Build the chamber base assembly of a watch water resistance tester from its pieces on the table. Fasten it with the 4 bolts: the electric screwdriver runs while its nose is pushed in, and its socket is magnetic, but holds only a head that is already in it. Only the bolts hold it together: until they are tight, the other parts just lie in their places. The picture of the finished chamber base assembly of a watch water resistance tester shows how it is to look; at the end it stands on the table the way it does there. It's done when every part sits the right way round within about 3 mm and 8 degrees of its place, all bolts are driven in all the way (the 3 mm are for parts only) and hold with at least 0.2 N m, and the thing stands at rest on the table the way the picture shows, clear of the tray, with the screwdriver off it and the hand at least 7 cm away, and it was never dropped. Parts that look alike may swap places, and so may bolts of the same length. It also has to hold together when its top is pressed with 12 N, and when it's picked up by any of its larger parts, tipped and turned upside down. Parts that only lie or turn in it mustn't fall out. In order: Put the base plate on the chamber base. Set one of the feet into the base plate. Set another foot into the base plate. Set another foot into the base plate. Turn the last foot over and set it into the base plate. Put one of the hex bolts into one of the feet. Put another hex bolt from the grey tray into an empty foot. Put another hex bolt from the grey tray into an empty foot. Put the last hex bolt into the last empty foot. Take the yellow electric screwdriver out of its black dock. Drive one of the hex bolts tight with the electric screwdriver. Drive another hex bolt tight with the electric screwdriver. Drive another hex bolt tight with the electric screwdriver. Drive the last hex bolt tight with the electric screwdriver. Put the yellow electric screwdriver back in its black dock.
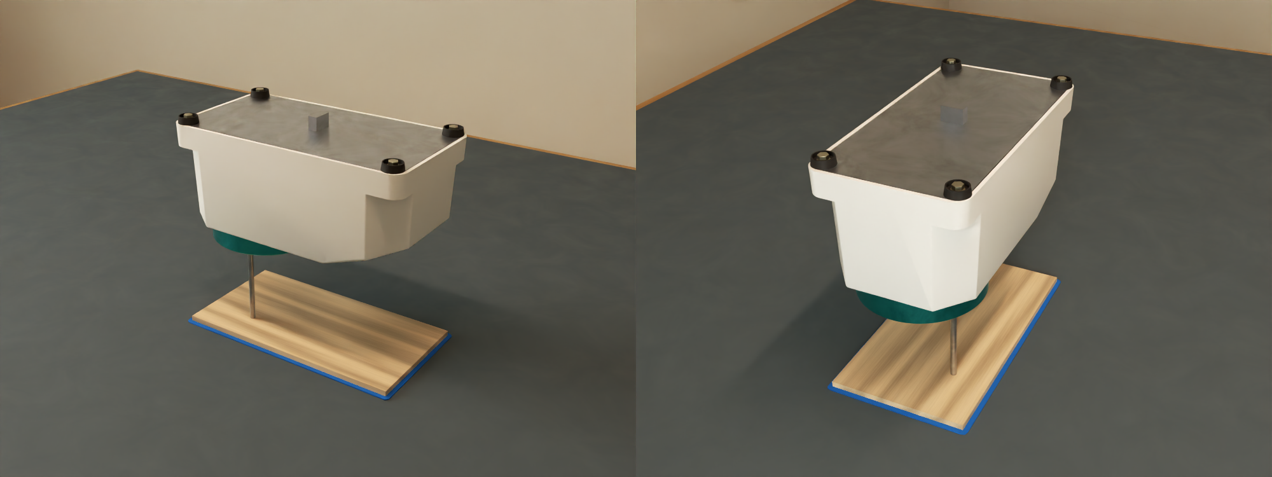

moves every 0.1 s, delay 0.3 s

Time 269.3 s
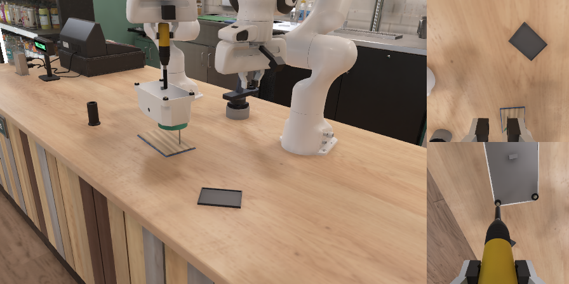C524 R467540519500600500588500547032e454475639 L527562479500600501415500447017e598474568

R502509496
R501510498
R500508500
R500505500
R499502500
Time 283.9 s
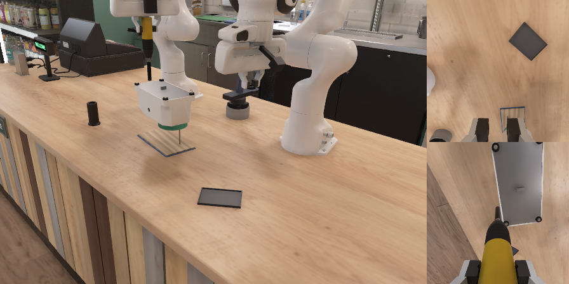C524 R448538536501600500588500547032e457470656 L527562479500600501415500447017e598474568

R458516533
R460518532
R459519532
R458520532
R458521532
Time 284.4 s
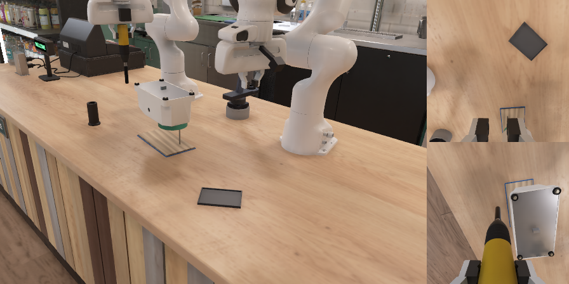C524 R424548555501600500588499547032e458469667 L527562479500600501415500447017e598474568

R460521532
R461522532
R463523532
R463525531
R463527530
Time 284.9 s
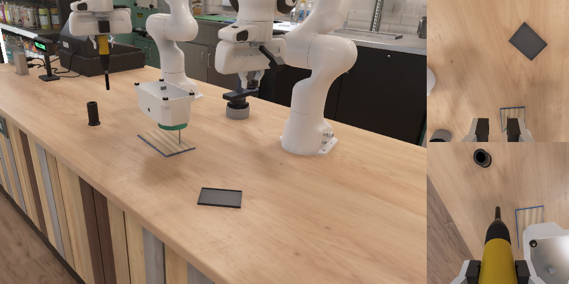C524 R403560573501600500588499547032e458469672 L527562479500600501415500447017e598474568

R467529526
R475530521
R486530513
R495529506
R499528501
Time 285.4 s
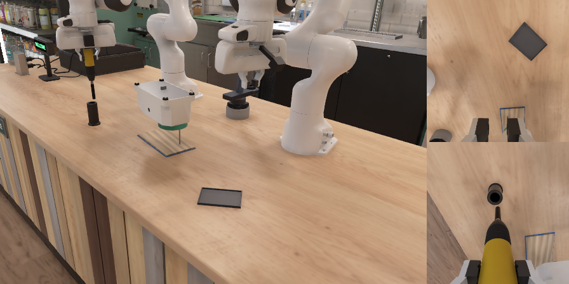C524 R387574585501600500588499547032e453469669 L527562479500600501415500447017e598474568

R500527500
R500527499
R500526499
R501522499
R501514500
